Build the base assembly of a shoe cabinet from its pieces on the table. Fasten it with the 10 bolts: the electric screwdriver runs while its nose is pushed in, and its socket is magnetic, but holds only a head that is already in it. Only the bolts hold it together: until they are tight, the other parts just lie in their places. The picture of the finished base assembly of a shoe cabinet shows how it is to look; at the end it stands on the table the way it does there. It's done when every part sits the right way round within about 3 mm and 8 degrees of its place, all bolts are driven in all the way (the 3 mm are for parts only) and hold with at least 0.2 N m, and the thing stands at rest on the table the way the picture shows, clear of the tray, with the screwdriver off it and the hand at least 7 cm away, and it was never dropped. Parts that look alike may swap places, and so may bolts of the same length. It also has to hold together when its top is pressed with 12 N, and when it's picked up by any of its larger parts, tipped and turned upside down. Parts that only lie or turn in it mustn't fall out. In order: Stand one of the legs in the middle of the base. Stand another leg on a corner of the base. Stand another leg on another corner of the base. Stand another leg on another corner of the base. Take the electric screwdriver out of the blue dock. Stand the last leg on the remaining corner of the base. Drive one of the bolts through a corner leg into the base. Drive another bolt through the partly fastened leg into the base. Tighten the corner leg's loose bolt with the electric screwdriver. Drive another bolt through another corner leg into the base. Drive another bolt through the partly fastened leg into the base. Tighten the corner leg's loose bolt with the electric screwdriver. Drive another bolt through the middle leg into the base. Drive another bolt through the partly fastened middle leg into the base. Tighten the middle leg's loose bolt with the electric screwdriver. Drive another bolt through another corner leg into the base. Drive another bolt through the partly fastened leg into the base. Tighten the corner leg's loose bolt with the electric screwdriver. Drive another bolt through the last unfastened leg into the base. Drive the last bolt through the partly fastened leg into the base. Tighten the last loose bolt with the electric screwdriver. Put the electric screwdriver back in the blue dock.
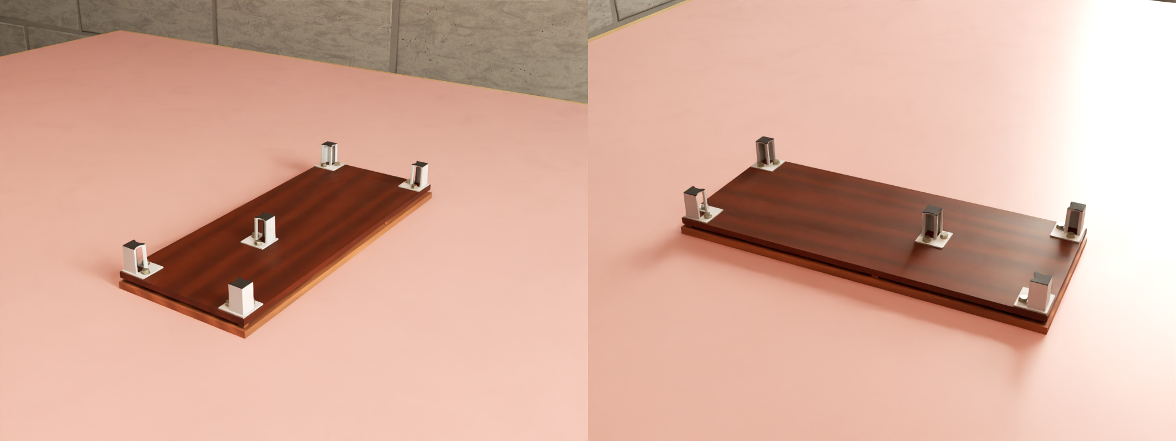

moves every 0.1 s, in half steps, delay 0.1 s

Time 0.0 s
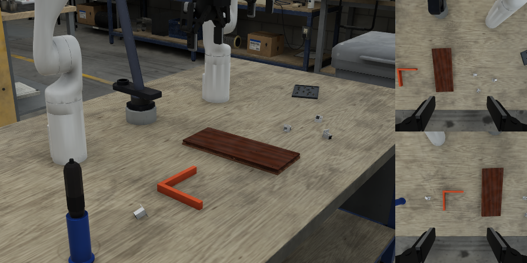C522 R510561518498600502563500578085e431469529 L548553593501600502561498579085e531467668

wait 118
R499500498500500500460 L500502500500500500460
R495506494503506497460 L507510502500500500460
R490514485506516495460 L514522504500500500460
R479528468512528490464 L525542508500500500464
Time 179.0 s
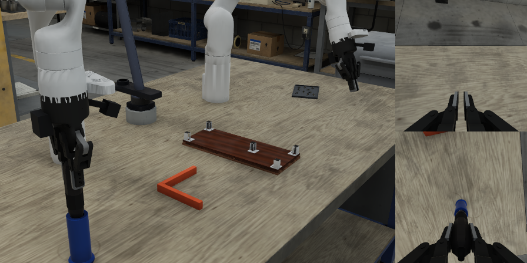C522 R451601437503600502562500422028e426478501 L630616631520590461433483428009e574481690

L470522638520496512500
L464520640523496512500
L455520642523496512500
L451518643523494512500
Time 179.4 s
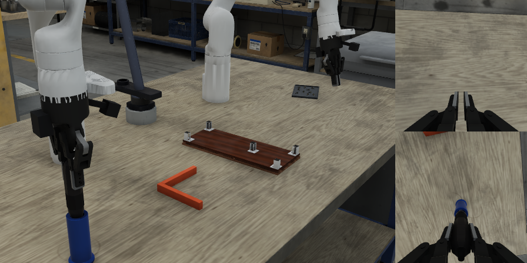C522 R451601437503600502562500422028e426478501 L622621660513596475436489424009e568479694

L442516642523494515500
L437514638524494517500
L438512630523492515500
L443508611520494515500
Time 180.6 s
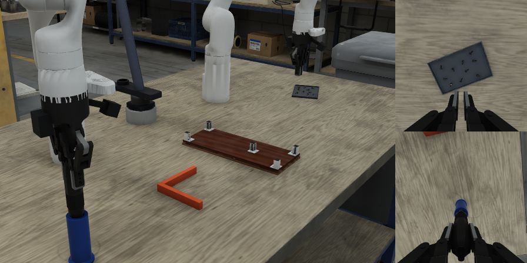C522 R451601437503600502562500422028e426478501 L602625702498600498443497418009e563477695

hold
hold
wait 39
L500500497500494500500
L501500494500488500500
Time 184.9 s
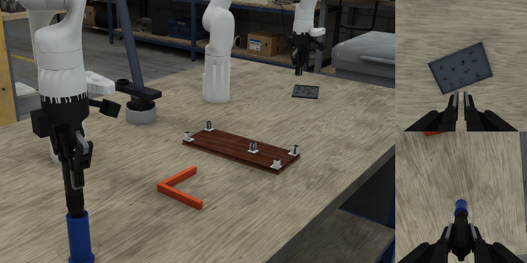C522 R451601437503600502562500422028e426478501 L602625702498600498444497417009e563477695

L503500487500474500500
L506500485500462500500
L506502479500454500500
L506502479500450500500
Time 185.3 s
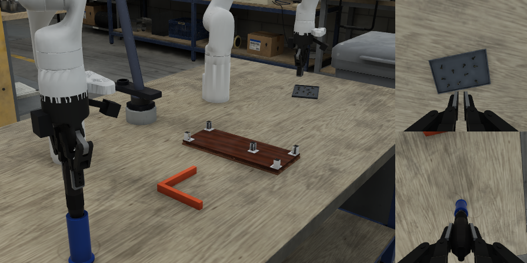C522 R451601437502600502562500422028e426478501 L604625698499600497467497406009e565477691

L505504478500448500500
L506506479500446500500
L506506479498446501500
L506506479500448503500
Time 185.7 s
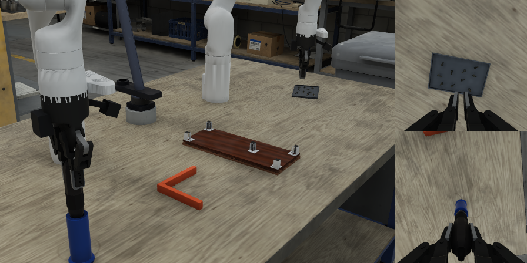C522 R451601437502600502562500422028e426478501 L606626694499600496506496400009e567477686

L506506479501448502500
L505508478500446500500
L505508478500444500500
L505510478500444500500
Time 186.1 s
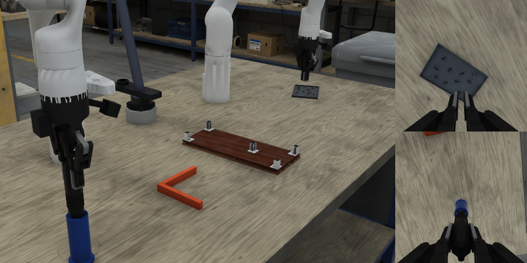C522 R451601437502600502562500422028e426478501 L608627690500600496545496411009e570478680

L506512479500444500500
L505514481500446503500
L505518481500450503500
L505522483500454500500
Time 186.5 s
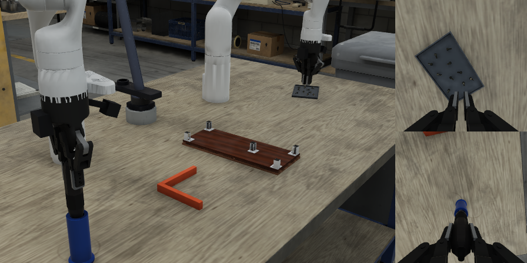C522 R451601437502600502562500422028e426478501 L610630687500600496576497435009e575480674

L504524489500464500500
L501524492500478500500
L502520496500490500500
L500516497500496500500
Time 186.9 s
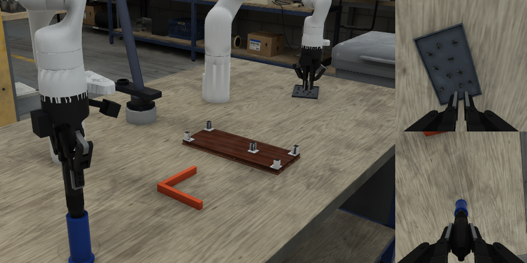C522 R451601437503600502562500422028e426478501 L610635685501600496587498450009e579483671

L503508500
hold
hold
hold
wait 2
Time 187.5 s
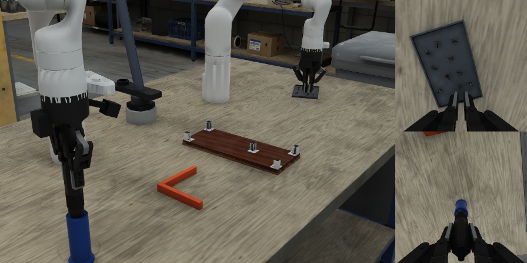C522 R451601437503600502562500422028e426478501 L610636685501600497587497451009e580484672

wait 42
L498504501500504500500
L496506501500508500500
L496510501
L498510501500504500500
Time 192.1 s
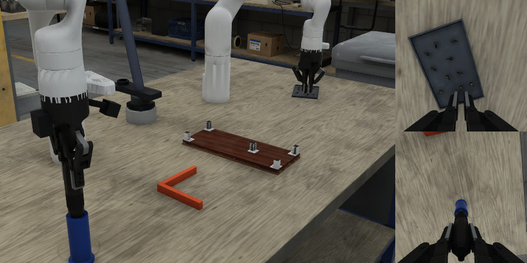C522 R451601437503600502562500422028e426478501 L610638685501600497585497448009e581485673

L500512500
L500510500500502500500
L500510500
L500508500
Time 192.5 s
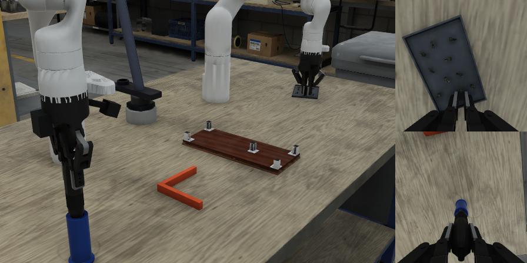C522 R451601437503600502562500422028e426478501 L610640685501600497585497447009e583486674

hold
hold
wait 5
L500506500500500500497
hold
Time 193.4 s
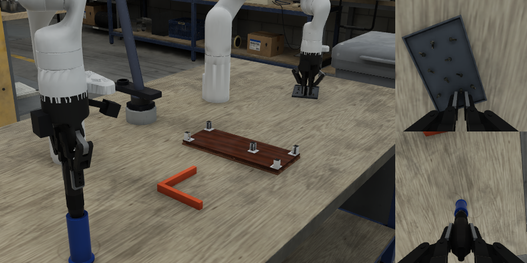C522 R451601437503600502562500422028e426478501 L610640685501600497585497447009e583486673

hold
hold
L500500500
hold
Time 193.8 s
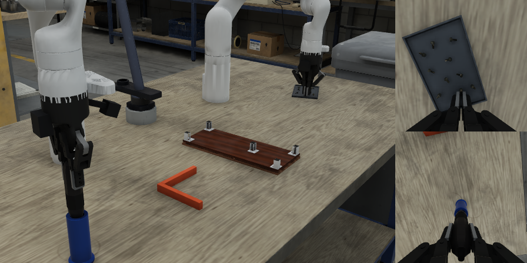C522 R451601437503600502562500422028e426478501 L610640685501600497585497447002e583486673

hold
L500506500
hold
hold
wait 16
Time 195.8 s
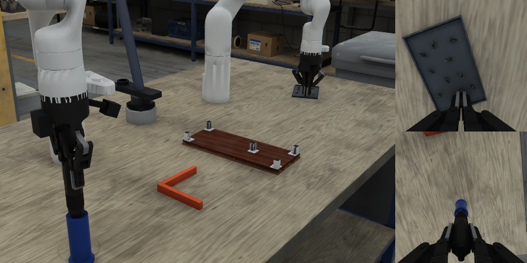C522 R451601437503600502562500422028e426478501 L610640685501600497585497447002e583486673

hold
hold
hold
hold
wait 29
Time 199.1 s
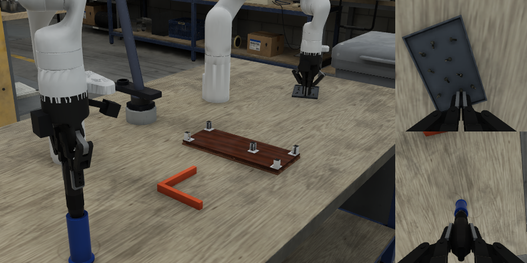C522 R451601437503600502562500422028e426478501 L610640685501600497585497447002e583486673

hold
hold
hold
hold
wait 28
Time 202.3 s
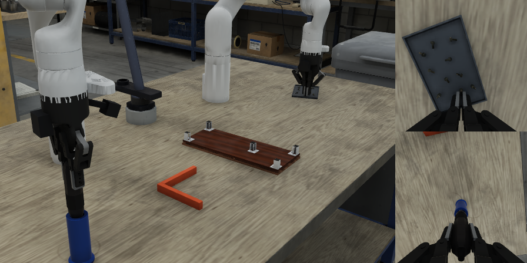C522 R451601437503600502562500422028e426478501 L610640685501600497585497447002e583486673

hold
hold
hold
hold
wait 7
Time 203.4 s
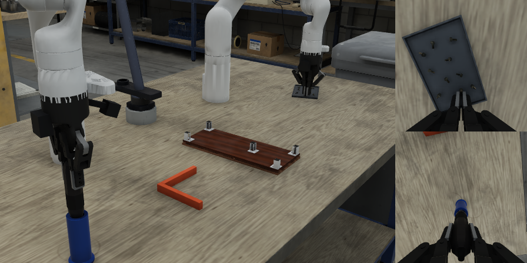C522 R451601437503600502562500422028e426478501 L610640685501600497585497447002e583486673

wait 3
L500502500
L500496500
L500488500
L500482500
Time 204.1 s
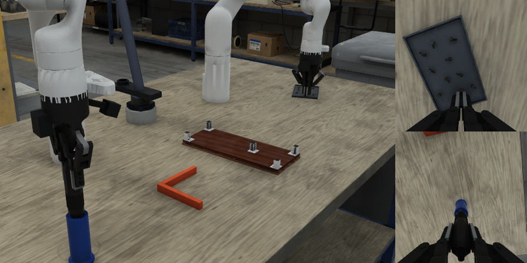C522 R451601437503600502562500422028e426478501 L610639685501600497585497447002e582485673

L500486500
hold
hold
hold
Le503504482
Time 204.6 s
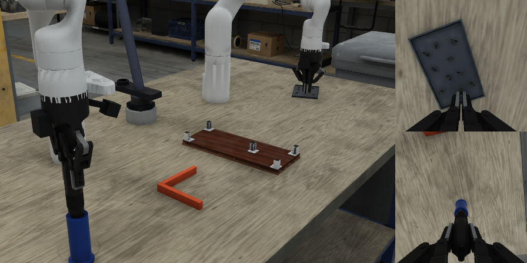C522 R451601437503600502562500422028e426478501 L610637685501600497585497447002e580484672

hold
hold
hold
hold
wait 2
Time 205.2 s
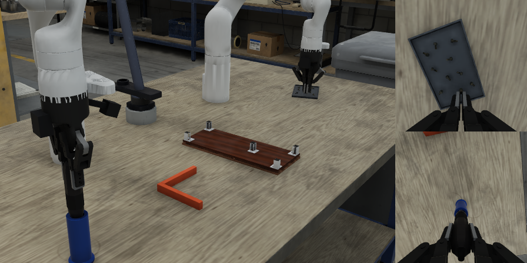C522 R451601437503600502562500422028e426478501 L610637685501600497585497447002e581484670

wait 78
R500494500 L500496497500502500500
R500488500 L498490494498504501500
R500474500 L492482483497516505500
R501458502 L482478471495530509500
R500440500 L470474450490548513500
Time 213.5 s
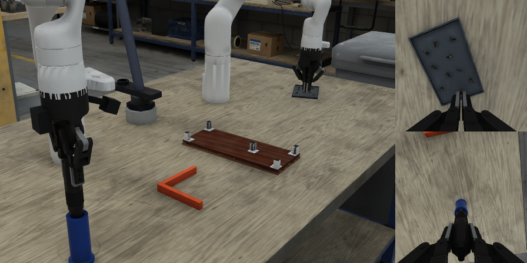C522 R451598437503600502562500422028e426477503 L608634683498600495580498440002e578483669

R500428500 L456474433485562517500
R504420505 L449476421481572518500
R508418509 L446480418477578519500
R516426526 L446482418474578519500
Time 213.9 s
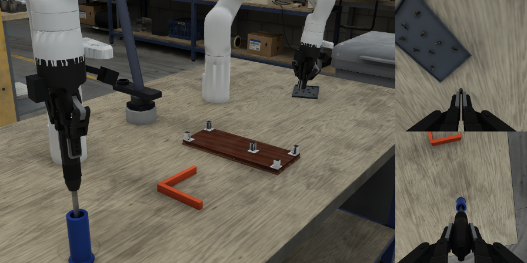C522 R451583438503600501562499422028e425474509 L598629667483598488544497410002e575481669

R528442544 L445484419470574517500
R541460567 L449486421466572515500
R548474582 L448486423463568515500
R553482591 L451488424462566513500
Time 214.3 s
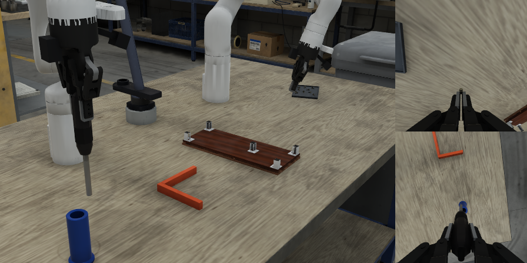C522 R458571449502600502562500422028e424470521 L586625649464592483492478403002e577482670

R556486594 L453490422458564511500
R555486597 L451490421455560511500
R554488595 L453490422454558509500
R557490596 L451492424452558508500
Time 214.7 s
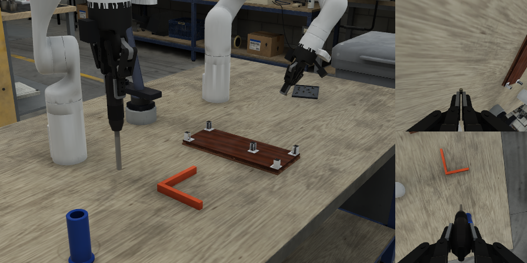C522 R469569469502600501562500422028e423468533 L575622633448582477453450427002e585487672

R557492593 L451492424449556507500
R557492596 L450494422445554506500
R557492596 L451496424443552505500
R555494597 L450496422441548507500
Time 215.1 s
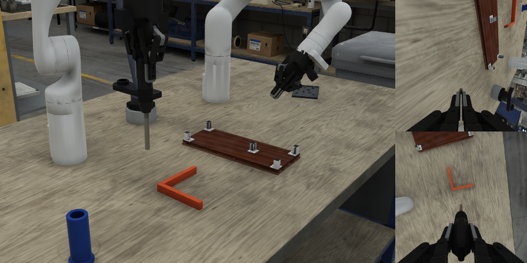C522 R482567489502600501562500422028e422467539 L563620618434570474434429475002e596497674

R556494594 L451498421440546505500
R556496594 L450500422436544503500
R556498594 L451500424434542502500
R556502594 L451500424433538503500
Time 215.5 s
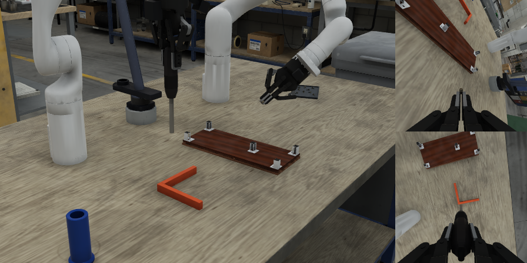C522 R493567509502600501562500422028e423467541 L552619603422556471437429531002e610514674

R556502594 L451500421432536501500
R556504594 L453502422432532501500
R557504593 L451502421430530500500
R557504593 L451504427433526500500
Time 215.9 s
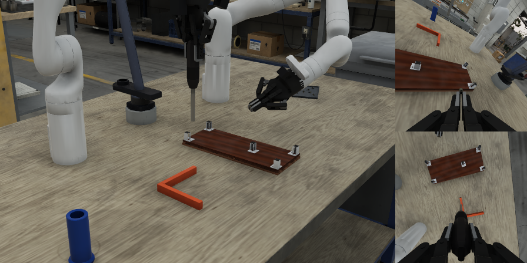C522 R505568529502600501562500422028e430468537 L542619587414540469452456576002e622539671

R557506596 L453506432438522499500
R556508598 L460508445450516499500
R556510598 L467506462467510501500
R554512595 L478504479483504501500
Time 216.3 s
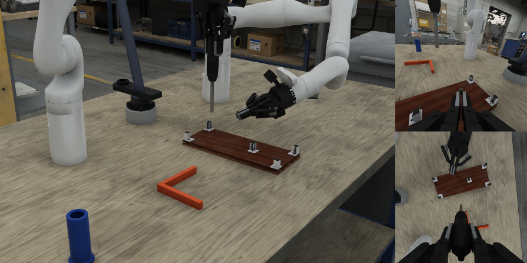C522 R517569550502600502562500422028e444471535 L533620575409528469465492593002e626560664

R552514587 L488504492
R542514571 L495502497
R531516554
R518518532
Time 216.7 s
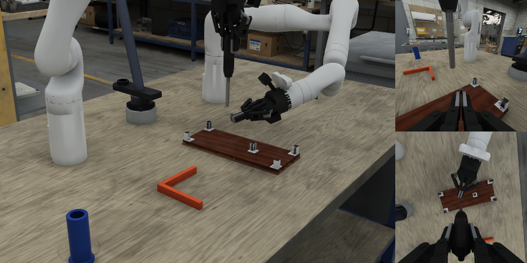C522 R527572567502600501562500422028e457475538 L530621573409526468466497594002e626563663

R510516515502500499500
R503512503
R500508500
hold
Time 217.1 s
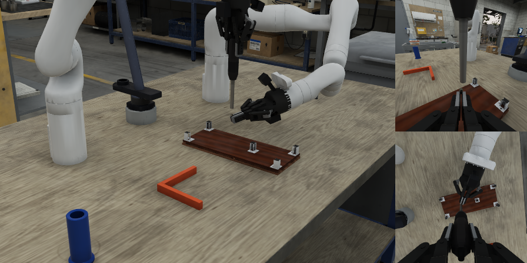C522 R529576570502600502563500422028e459475538 L530621573409526468466496594002e627562663

hold
hold
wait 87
R500500500
R500506497
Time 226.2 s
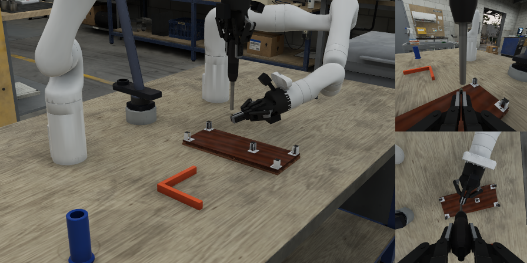C522 R529576570503600502562500422028e459475538 L530621573409526468466496594002e627562663

R501512494
R501514494
R500510500 L500498500
R500506500
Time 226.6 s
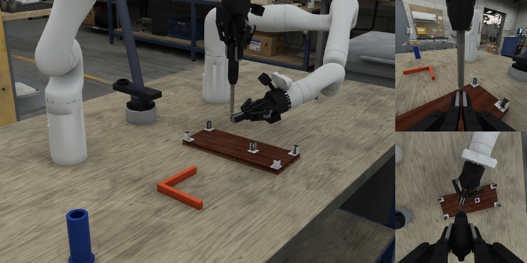C522 R529579569502600502562500422028e460476538 L530621573409526468466496594002e626562663

R500504500
hold
R500502500 L500500500
hold
hold
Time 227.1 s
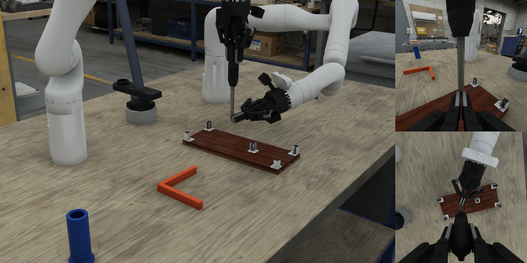C522 R529580569503600502562500422028e460476538 L530621573409526468466496594002e627562663

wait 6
L500498500498500501500
hold
hold
R500498500
hold
hold
R500500500
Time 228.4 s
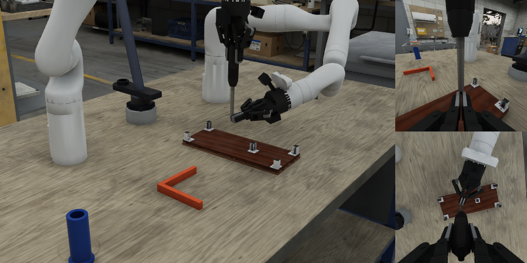C522 R529579569503600502562500422028e460476538 L530621573409526468466497594002e627563664

R497502500
hold
R499500498
R503500497
R503502500
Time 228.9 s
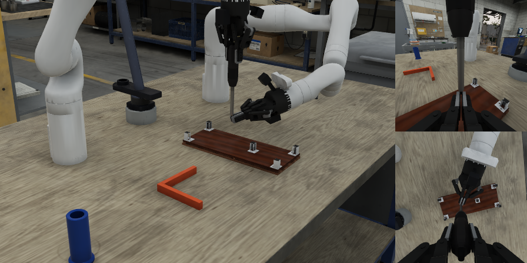C522 R529580569503600502563500422028e460476538 L530621573409526468466497594002e627563664

hold
R498500504
R497500503
R497500500
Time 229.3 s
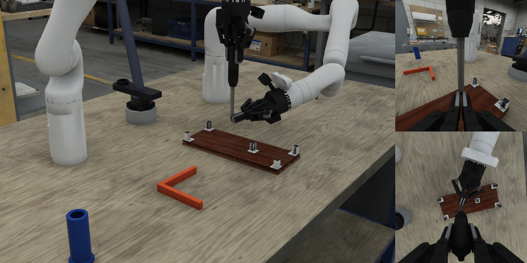C522 R529580570503600502562500422028e460476538 L530621573409526468466497594002e627563664

R497500497
R501500494
R502502496
R503502500
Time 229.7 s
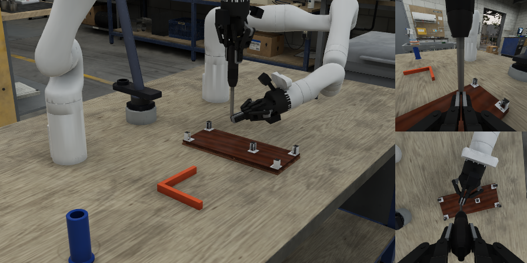C522 R529580569503600503563500422028e460476537 L530621573409526468466497594002e627563664

R500502503
hold
hold
hold
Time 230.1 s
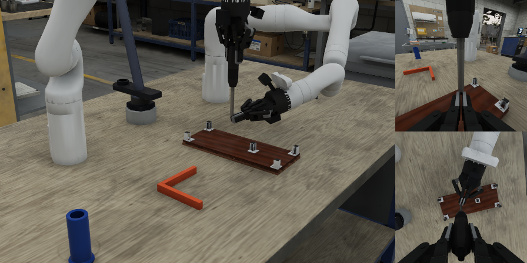C522 R529580569503600502562500422028e460476538 L530621573409526468466497594002e627563664

hold
Re496498514
hold
hold
hold
